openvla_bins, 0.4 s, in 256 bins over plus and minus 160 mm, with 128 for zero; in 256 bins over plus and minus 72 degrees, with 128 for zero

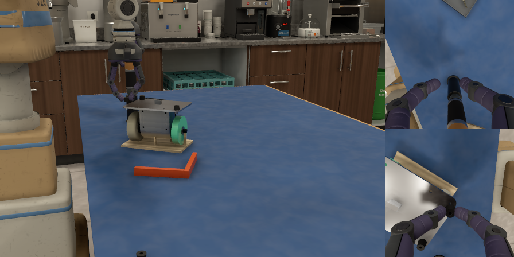R -184 -92 1164, 0 96 27, -98 5 -19, 10, tips 0 -13 147, 0 14 147. L -233 -239 1512, 1 96 28, 99 -4 10, 26, tips 0 22 146, 0 -21 147. Base. Camera 1139, 0 -96 -27

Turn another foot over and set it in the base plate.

129 133 127 128 128 128 0 128 128 128 128 128 128 128 128 128 128 128 128 54 128 128 128 128 128 128 128 128 128
